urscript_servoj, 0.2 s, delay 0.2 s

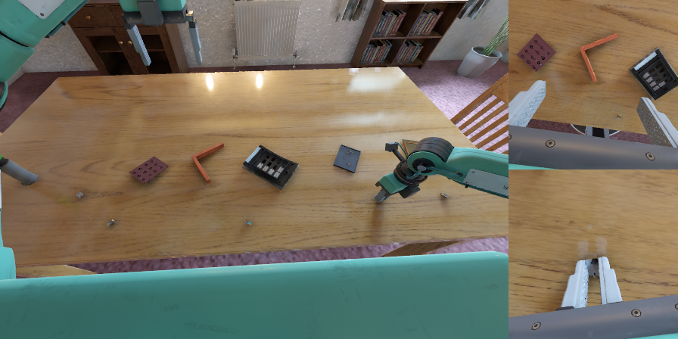R joints 95 85 -118 124 -104 70 24, 401 -434 16, 1 0 -100, 30 -96 0, 14. L joints 99 31 -71 87 -83 114 -121, 613 160 363, 0 0 -100, 0 -100 0, 110. Torso joints 558. Base. Head -3 54. Camera 127 -5 579, 58 -3 -81, -5 -100 0
servoj([1.6503, 1.4870, -2.0585, 2.1675, -1.8106, 1.2220, 0.4198]) # right
rq_move(223) # right
servoj([1.7317, 0.5406, -1.2396, 1.5156, -1.4460, 1.9885, -2.1162]) # left
rq_move(0) # left
set_torso([0.558])
set_base([0.000, 0.000, 0.0000])
set_head([-0.0537, 0.9442])

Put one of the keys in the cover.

servoj([1.6732, 1.4921, -2.0279, 2.1892, -1.7881, 1.2754, 0.4364]) # right
rq_move(232) # right
